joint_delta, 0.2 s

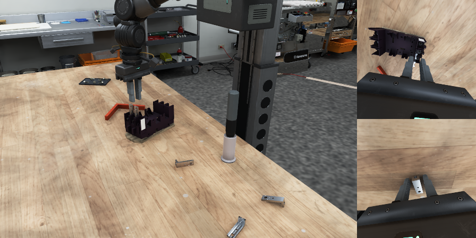R joints 74 67 -116 95 -50 -9 -74, 392 -510 14, 0 0 -100, 18 -98 0, 34. L joints 97 21 -121 78 -63 12 80, 599 228 156, 0 0 -100, 93 37 0, 18. Torso joints 784. Base. Camera 889 1140 540, -40 -80 -44, -89 45 -1

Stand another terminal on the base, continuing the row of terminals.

R500500500499500501500466
